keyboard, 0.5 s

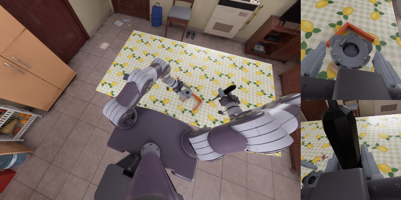R 511 629 325, 5 25 97, 100 2 -6, 38. L 309 793 395, 82 50 -28, -33 0 -94, 94. Base. Camera 913, 0 93 37, 100 0 0

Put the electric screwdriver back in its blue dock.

R> d114 s55 e31 x10 L> a52 r25 w16 i1 j4
